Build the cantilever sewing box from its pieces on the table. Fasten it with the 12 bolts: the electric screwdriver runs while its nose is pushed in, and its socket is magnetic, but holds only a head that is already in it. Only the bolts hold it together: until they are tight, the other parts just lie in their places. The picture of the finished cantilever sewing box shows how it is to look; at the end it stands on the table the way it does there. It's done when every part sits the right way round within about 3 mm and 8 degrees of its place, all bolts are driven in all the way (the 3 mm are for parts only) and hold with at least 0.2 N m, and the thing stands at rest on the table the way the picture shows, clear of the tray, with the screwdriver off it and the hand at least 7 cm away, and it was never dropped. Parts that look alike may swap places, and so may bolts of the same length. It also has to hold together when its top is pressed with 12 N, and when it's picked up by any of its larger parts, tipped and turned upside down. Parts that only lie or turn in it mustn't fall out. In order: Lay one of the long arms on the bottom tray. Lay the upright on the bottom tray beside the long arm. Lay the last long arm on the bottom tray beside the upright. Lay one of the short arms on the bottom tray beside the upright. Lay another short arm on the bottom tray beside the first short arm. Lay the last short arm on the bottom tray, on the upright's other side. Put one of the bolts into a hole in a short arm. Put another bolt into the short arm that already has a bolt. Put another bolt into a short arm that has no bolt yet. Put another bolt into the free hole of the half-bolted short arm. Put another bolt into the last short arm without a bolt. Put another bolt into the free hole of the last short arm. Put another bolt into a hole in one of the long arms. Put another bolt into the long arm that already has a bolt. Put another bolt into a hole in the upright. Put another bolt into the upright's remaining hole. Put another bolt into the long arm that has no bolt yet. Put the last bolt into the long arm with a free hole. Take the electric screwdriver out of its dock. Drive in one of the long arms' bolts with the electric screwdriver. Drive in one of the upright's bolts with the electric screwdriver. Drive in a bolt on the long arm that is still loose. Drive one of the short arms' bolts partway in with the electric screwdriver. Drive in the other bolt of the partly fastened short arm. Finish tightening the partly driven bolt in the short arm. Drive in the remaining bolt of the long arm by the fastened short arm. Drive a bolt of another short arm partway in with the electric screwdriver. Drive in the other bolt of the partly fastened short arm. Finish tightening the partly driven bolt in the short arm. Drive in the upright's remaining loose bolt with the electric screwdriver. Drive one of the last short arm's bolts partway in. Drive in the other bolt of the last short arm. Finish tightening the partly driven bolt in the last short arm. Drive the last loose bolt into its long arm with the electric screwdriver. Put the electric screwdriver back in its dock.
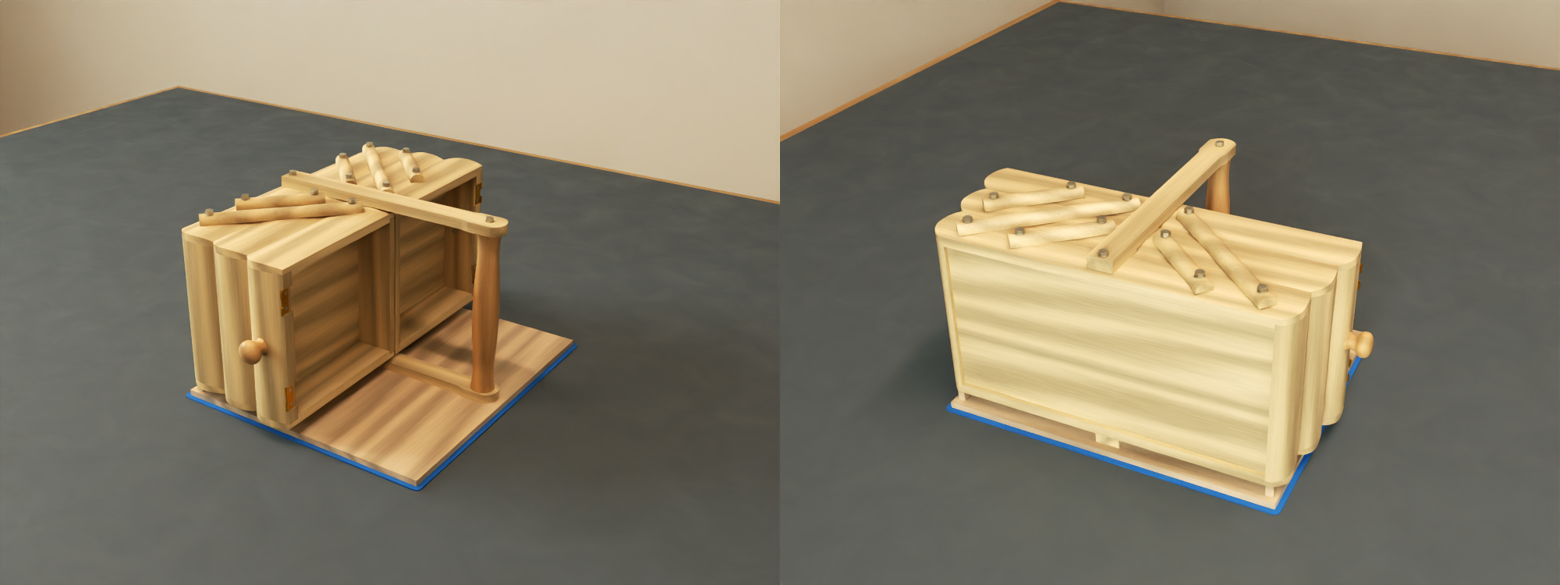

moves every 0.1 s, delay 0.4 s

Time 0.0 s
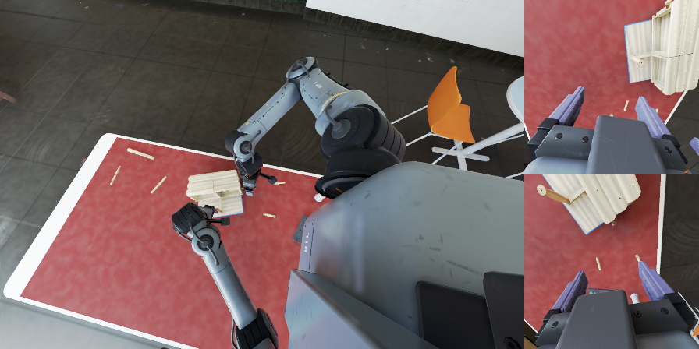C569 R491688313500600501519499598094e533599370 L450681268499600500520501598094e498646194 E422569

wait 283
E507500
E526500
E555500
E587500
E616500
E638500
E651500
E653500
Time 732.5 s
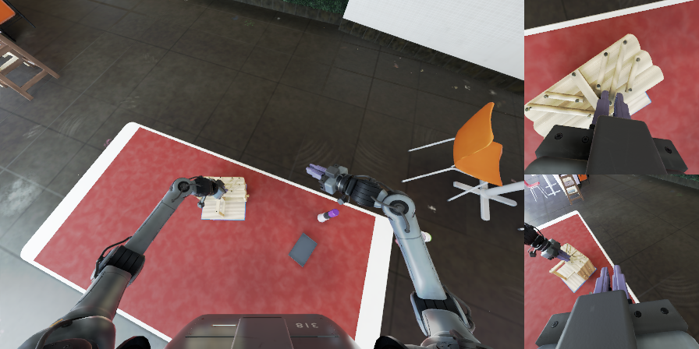C569 R543658319439553560569498572010e611635210 L448723315521595524573501431013e400637232 E500569

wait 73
L500499500
L500493500501500499500
L501485500502500498500
L502474501504500496500
L503464501506500494500
L502457501508500491500
L502453502510500489500
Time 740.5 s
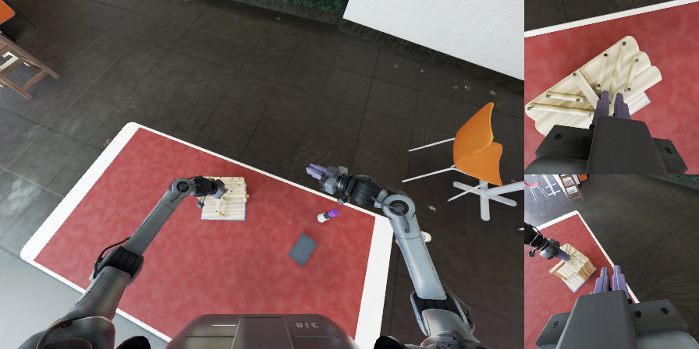C569 R543658319439553560569498572010e611635210 L448720315522594525573501431013e400637232 E500569

L504452503511500489500
L505452505511500489500
L504451505511500488500
L503451503512501488500
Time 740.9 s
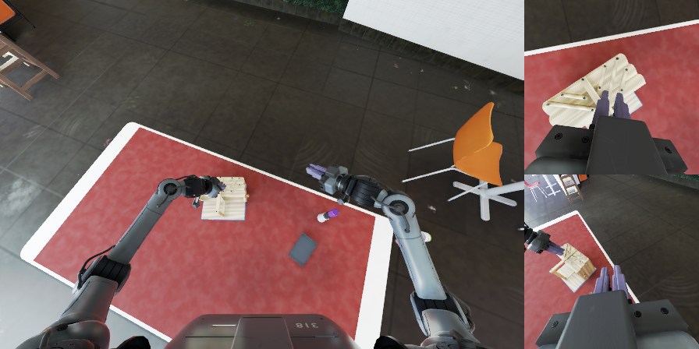C569 R543658319439553560569498572010e611635210 L449704315532588535573501432013e393635226 E500569

L503452502512501488500
L503454502511500489500
L502458503510500490500
L501463502509500491500
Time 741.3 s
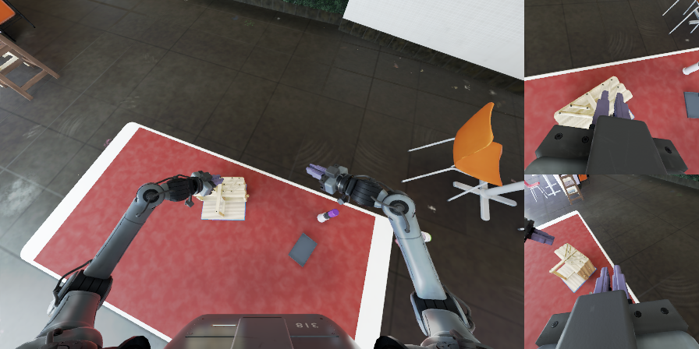C569 R543658319439553560569498572010e611635210 L451682317545575549573500432013e385631218 E500569

L500474501506500493500
L500485501504500496500
L500493501502500498500
hold
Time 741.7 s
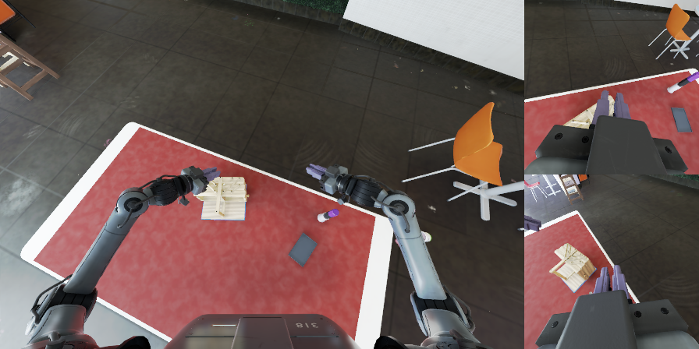C569 R543658319439553560569498572010e611635210 L452663318556558559573501431013e381628210 E500569

L500500500
hold
hold
hold
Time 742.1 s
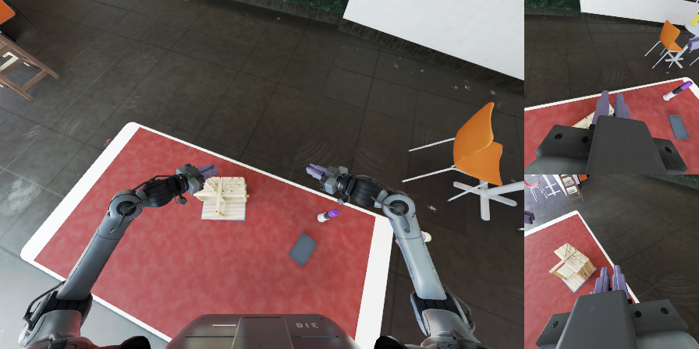C569 R543658319439553560569498572010e611635210 L452657318558552562573500431013e379627207 E500569

R500498500 L500498500
R500492500e498493500 L500492500e501493500
R500483500e497484499 L500483500e501483500
R500476501e498476499 L500477501e501476500
R500474500e500473500 L500474500e501473500
R500473500e500471499 L500473500e501471499
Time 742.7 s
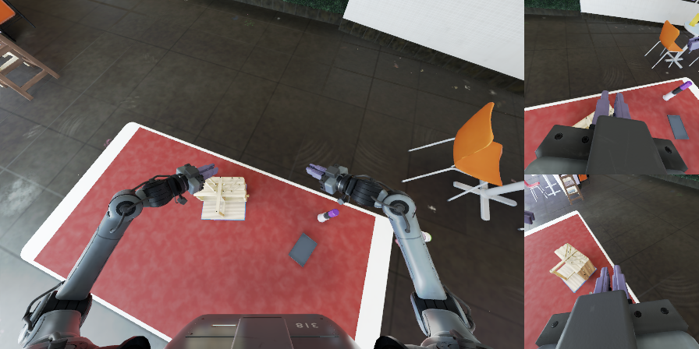C569 R543657319439553560569498572010e611635210 L452656318558552562573500431013e379627207 E500569

R500475500e498472499 L500475500e501472499
R500479500e497475498 L500479500e503476499
R500487500e497482498 L500487500e503483498
L500495500
